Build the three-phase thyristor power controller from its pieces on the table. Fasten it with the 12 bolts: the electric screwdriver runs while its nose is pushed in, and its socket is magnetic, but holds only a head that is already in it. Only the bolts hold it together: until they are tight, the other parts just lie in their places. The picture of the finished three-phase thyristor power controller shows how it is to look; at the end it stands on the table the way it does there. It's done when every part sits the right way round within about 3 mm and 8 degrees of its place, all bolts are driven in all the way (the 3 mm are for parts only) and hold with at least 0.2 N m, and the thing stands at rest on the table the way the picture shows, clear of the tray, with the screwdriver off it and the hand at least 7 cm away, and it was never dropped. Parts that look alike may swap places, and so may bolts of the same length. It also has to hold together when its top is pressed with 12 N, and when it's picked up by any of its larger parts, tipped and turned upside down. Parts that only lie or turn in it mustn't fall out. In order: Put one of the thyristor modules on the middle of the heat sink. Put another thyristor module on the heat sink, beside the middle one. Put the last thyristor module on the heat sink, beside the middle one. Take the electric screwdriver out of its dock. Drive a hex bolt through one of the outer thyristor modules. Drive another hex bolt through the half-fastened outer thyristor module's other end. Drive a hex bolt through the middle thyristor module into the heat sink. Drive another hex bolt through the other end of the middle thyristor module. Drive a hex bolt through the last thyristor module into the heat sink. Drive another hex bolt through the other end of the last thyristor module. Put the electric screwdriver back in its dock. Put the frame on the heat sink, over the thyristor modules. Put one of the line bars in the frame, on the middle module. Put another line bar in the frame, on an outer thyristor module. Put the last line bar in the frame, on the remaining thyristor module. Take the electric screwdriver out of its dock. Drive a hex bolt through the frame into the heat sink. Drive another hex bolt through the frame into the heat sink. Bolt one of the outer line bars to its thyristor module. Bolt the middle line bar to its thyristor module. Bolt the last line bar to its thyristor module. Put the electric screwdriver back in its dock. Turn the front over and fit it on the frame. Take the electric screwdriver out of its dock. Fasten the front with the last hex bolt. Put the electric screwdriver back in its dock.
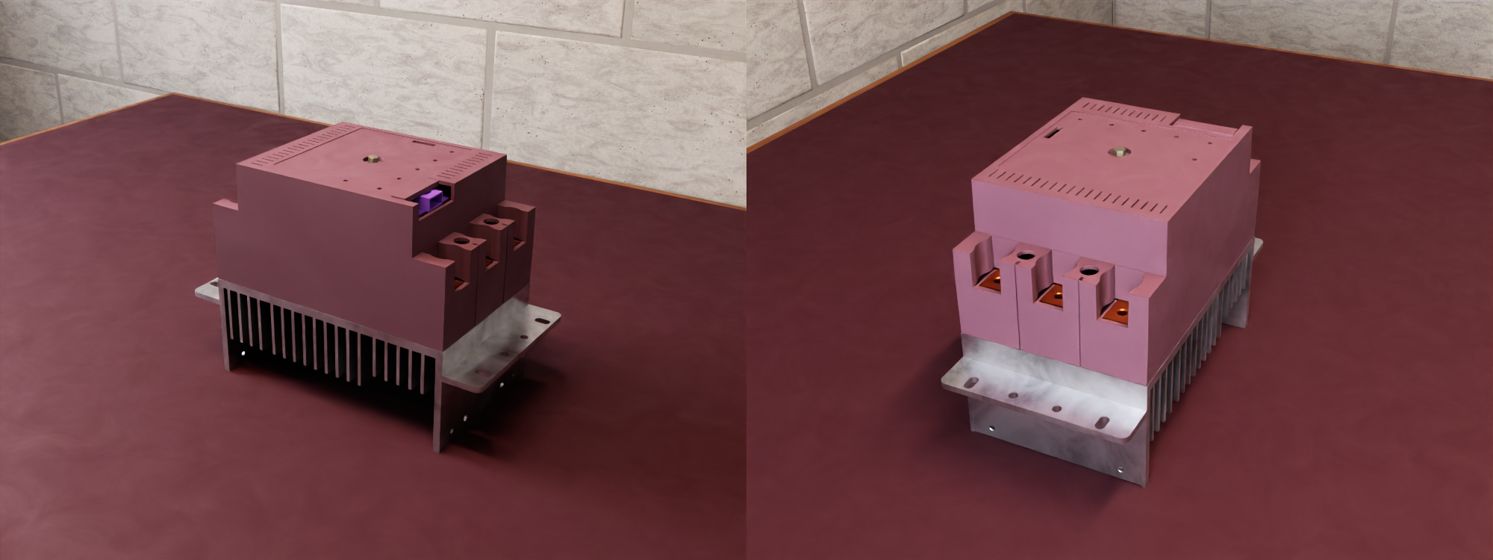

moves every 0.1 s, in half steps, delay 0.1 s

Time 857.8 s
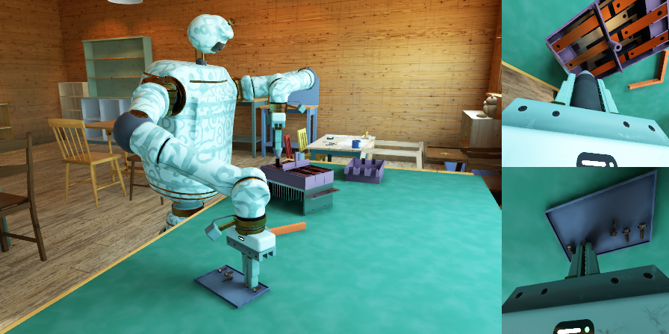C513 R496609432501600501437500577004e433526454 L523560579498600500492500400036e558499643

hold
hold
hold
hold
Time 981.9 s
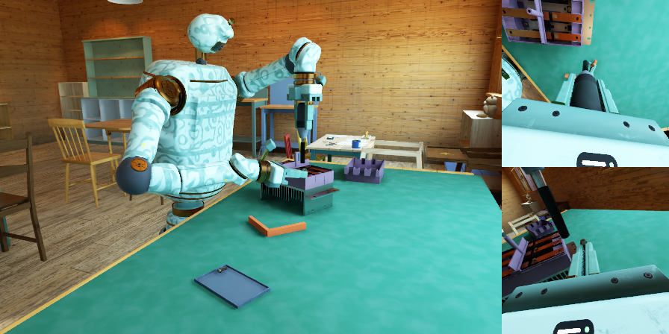C513 R541571523593518533534500406004e428555466 L538536529499600498549499413036e543483602

hold
hold
R500500500
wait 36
L500498500500498500500
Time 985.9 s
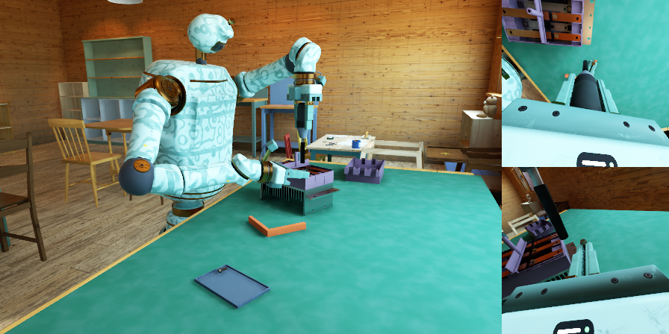C513 R542571523593518533534500406004e429555467 L538536529499600498549499413036e543484602

L502498495
L504500489
L508502483500498500500
L512504477501496502500
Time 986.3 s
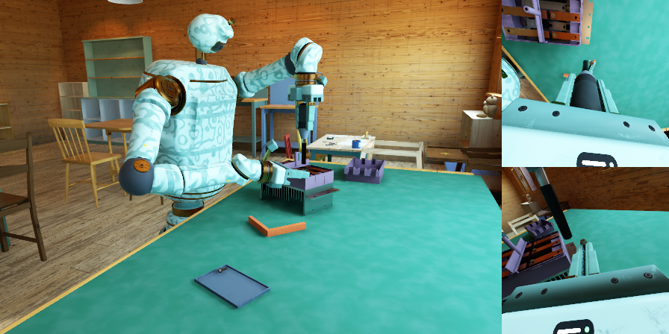C513 R541571523593518533534500406004e429555467 L539537527499600498550499413036e543484601

L510504478502496499500
L504502485
R498496501 L501500493500498500500
L499500498
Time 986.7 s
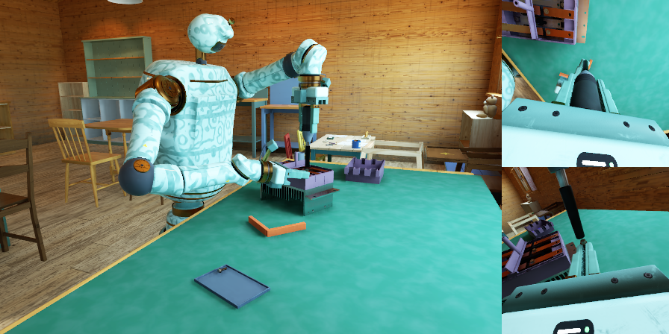C513 R541571523593518533534500406004e429555467 L541538523499600500552500415036e540486596

L500500500
hold
L498498501
hold
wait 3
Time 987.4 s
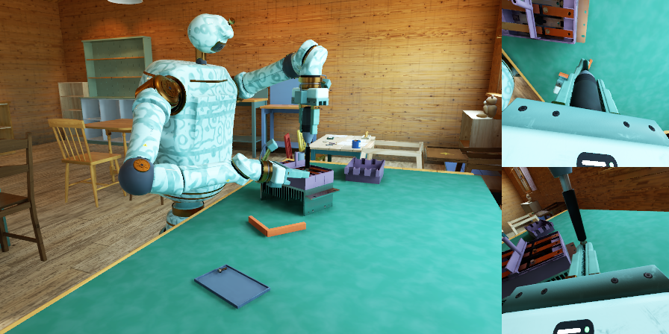C513 R541571523593518533534500406004e429555466 L541538523498600500553501415036e540487595

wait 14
L498498501
L498502501
L496504502500502500500
L496502502500508500500
R499498503499500498500 L498502501500518500500
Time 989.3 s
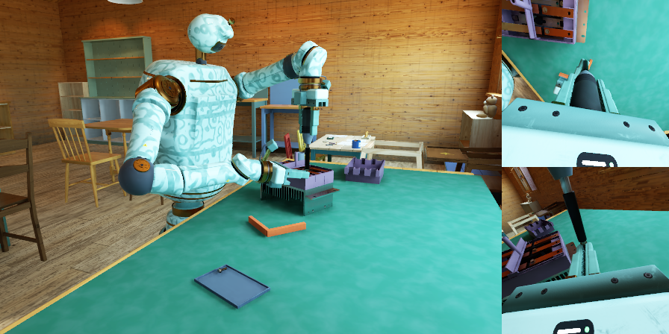C513 R541571523593518533534500406004e429555467 L541539523498600500551500414036e540487595

L498500501500524500500
L500500500500528500500e502504499
Re502498499 L500500500498530501500
R500500500 L500496500498528501500
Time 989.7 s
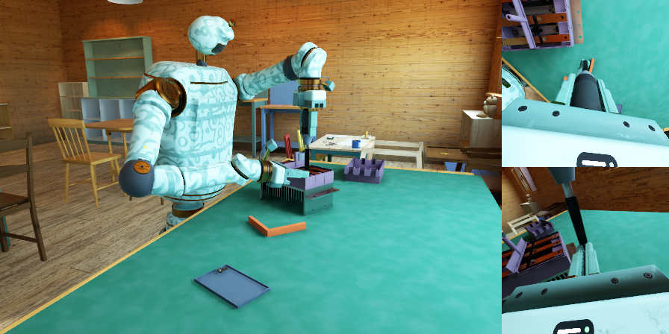C513 R541571523593518533534500406004e429556466 L541541523498600500534501406036e541489595

L496492502499524498500
L496500502500520500500
hold
L500498500498504501500
